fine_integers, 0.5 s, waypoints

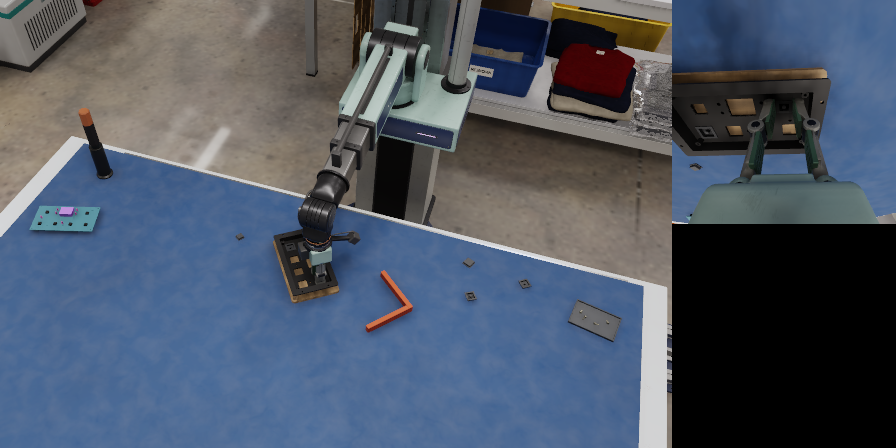R 625 -20 30, 0 0 -100, 80 59 0, 23. Base. Camera 1594 343 1390, -63 -21 -75, -33 95 1
62501,-1961,2987,-14145,-28029,10,2331,0,0,0

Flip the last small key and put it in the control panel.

62484,-2026,3839,-14208,-27998,10,2508,0,8,0
